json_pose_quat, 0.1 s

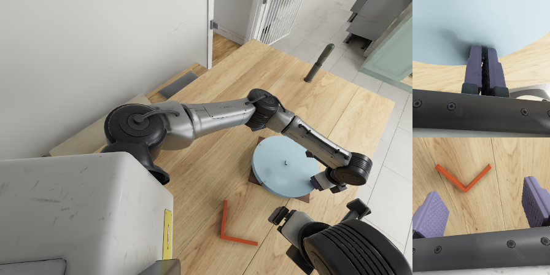R 362 38 274, 13 11 -98, 64 -77 0, 94. L 607 181 64, 0 -1 -100, 96 26 0, 5. Base. Camera 165 66 686, 4 49 -87, 100 -8 0
{"right": {"position": [0.362, 0.038, 0.274], "rotation": [0.031, -0.936, -0.341, -0.083], "gripper": 0.094}, "left": {"position": [0.607, 0.181, 0.064], "rotation": [0.001, 0.607, 0.795, -0.002], "gripper": 0.005}, "base": [0.000, 0.000, 0.000]}

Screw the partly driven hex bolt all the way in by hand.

{"left": {"position": [0.607, 0.181, 0.063], "gripper": 0.000}}
